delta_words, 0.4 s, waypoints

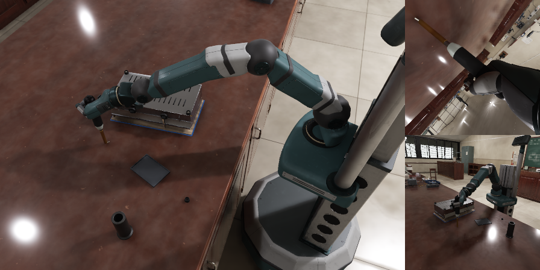R -406 767 768, -78 21 60, -57 17 -80, 0, tips 36 65 101, 20 36 72, 6 35 70. Base. Camera 944, -1 78 63, 100 1 0

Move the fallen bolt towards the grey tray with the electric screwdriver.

R right 9 up 1 near 26 ccw 2t497509494i502508482m501510484 B500500500
